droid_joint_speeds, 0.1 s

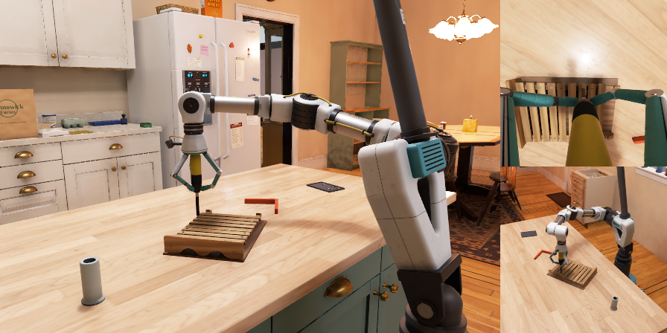R joints 121 1 -99 48 -75 94 -45, 705 95 109, 2 -3 -100, 3 -100 3, 21, tips 0 -16 166, 15 10 166, -14 9 166. Torso joints 153. Base. Camera -236 830 446, 68 -71 -20, -72 -69 -1

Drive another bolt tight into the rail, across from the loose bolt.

[0.00, -0.01, 0.00, -0.01, 0.00, 0.00, 0.00, 0.96, 0.000, 0.000, 0.000, 0.000, 0.000, 0.000, 0.000, 0.000, 0.000, 0.000, 0.000, 0.000, 0.00]
